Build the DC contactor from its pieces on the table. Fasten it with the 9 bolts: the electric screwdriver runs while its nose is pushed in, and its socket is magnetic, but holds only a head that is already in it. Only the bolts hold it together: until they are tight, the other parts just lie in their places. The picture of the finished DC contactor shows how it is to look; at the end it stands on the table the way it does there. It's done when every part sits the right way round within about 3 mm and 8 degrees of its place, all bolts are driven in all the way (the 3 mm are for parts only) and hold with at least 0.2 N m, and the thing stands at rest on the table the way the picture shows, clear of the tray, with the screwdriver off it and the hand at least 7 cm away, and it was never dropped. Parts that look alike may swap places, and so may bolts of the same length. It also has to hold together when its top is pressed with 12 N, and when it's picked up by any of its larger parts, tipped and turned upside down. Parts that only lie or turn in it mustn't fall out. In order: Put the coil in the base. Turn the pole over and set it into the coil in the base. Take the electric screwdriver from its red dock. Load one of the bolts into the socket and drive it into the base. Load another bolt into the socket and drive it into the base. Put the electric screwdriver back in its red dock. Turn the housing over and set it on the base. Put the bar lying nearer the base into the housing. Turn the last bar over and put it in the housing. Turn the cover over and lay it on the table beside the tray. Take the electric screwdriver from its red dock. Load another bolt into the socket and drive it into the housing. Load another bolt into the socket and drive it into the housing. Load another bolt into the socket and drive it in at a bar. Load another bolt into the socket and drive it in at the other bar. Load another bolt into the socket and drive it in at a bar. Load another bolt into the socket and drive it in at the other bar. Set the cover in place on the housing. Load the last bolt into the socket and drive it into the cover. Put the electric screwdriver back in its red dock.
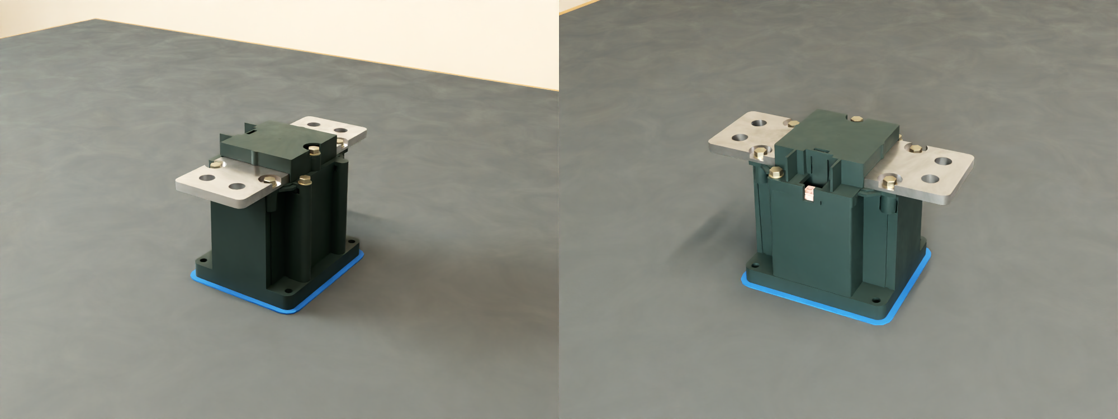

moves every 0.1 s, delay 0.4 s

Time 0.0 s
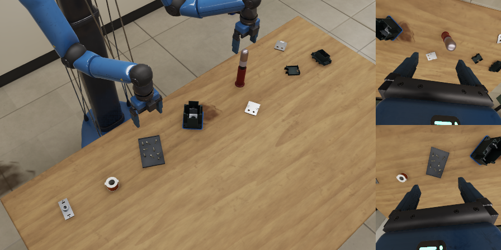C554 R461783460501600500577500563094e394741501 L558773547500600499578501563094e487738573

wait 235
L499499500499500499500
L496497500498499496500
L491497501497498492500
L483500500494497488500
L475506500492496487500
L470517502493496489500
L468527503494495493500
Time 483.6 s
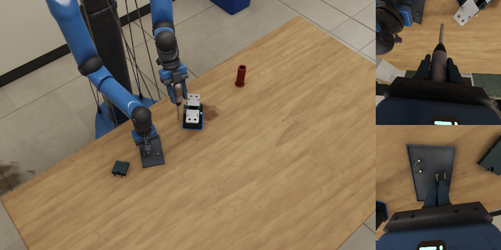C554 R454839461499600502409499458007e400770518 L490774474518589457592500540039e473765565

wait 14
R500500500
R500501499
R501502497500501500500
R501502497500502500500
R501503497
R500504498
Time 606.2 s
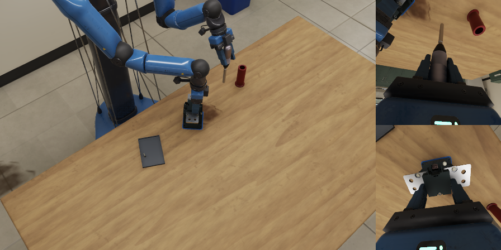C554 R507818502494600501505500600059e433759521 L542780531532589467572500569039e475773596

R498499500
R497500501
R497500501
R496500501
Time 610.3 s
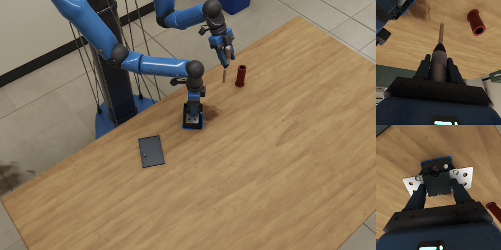C554 R505820502500600501505499600068e428762522 L541780531532589467572500569039e475773596

hold
hold
R500499500
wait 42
R500498500
R500495500500500500491
R500488500
R499482499500499500477
R494480496499494498500
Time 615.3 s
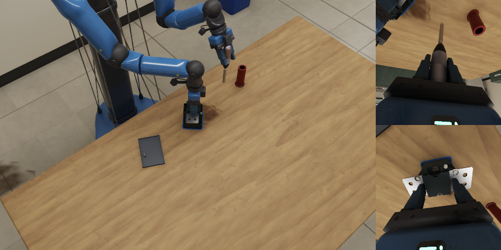C554 R505820502500600501505499600067e428762522 L541780531532589467572500569039e475773596

R490481492499488497477
R483487487498481497500
R477495481498474496492
R472502477498469497500
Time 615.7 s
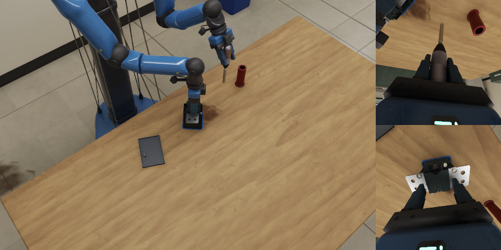C554 R505815502500600501505499600059e428762522 L541780531532589467572500569039e475773596

R470506476497468499492
R470507476497468500500
R470507476497467501493
R469508476497467501500
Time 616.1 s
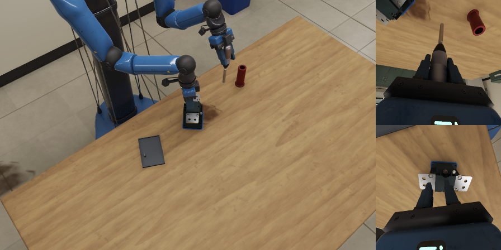C554 R498810496506600499476502597028e420765522 L542780531532589466572500569039e475773596

R469509476498467502495
R468510476498467502500
R468511475499468502500
R468513475500468503500
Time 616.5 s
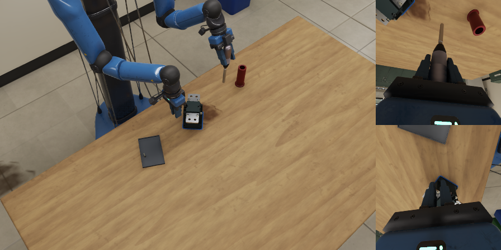C554 R485813485507600498432506573013e410769521 L541780531532589467572500569039e475773596

R469514476500467503500
R469515476501467503500
R470516476503468503500
R473519480504473503500
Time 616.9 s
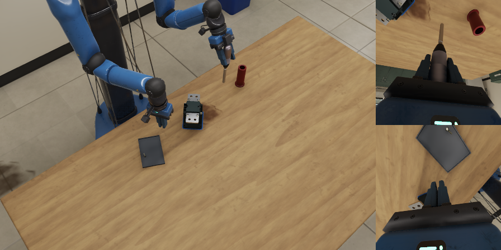C554 R471817474506600500405505531007e403770521 L541780531532589466572500569039e475773596

R478522485504479502500
R485523491502486502500
R492522497501493502500
R497516500
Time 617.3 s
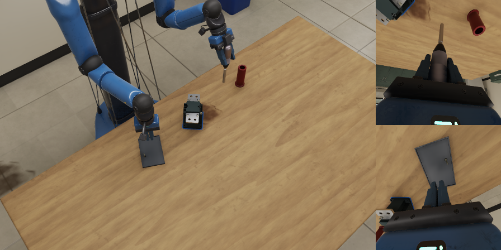C554 R457824463500600504402501482007e401770518 L541780531532589466572500569039e475773596

R499509500
R499504500
hold
hold
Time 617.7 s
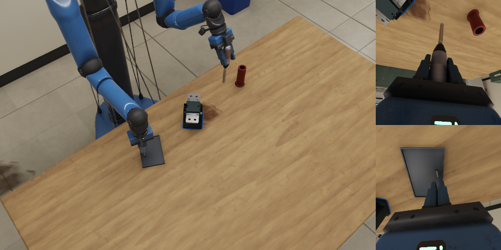C554 R450835459496600508408499460007e401770515 L541780530532589467572500569039e475773596

hold
hold
hold
hold
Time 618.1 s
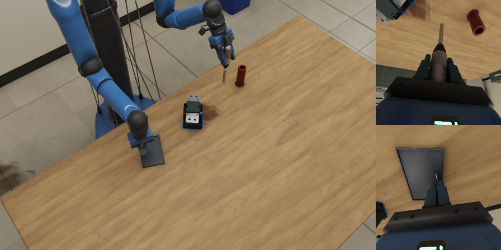C554 R450837459496600508408499460007e401770515 L541780531532589467572500569039e475773596

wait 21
R500500500
R500500500503500501500
R500501499506500502500
R501501498507500503500
R501501498508500503500
R501500497509500503500
R501500498509500504500
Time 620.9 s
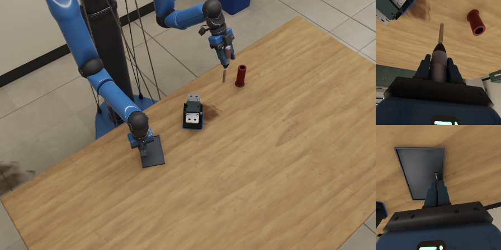C554 R450837459494599511408499460007e402770514 L541780531532589466572500569039e475773596

R501501499506500503500
R500503499503500502500
R500504499501500500500
R500504499499500499500
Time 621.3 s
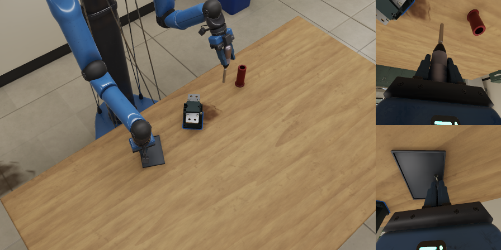C554 R450838457490597524408500460007e407766506 L541780531532589467572500569039e475773596

R501503498496500498500
R502502497493500497500
R502502497493500497500
R503502497493500497500
